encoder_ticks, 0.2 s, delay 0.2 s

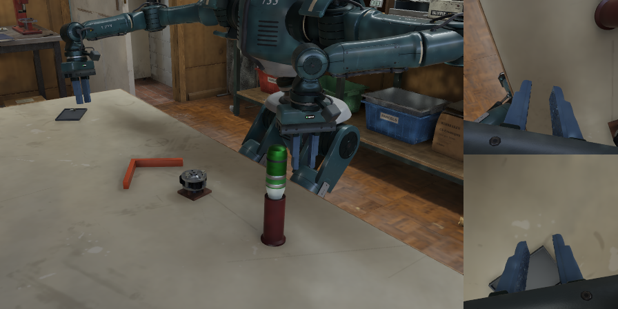R joints 65 68 -68 80 -87 82 -117, 476 -431 72, 3 21 -98, 80 57 15, 30. L joints 76 96 -83 129 -94 84 -82, 298 390 108, -1 0 -100, 90 -44 -1, 24. Torso joints 329. Base. Camera 926 1011 499, -54 -75 -40, -81 58 0
2787,2826,1269,2963,1062,2986,718,30,2918,3135,1100,3519,984,3005,1110,24,329,0,0,2048

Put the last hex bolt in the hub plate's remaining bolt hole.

2800,2810,1249,2820,963,3004,527,30,2918,3133,1100,3522,978,3009,1115,24,329,0,0,2048
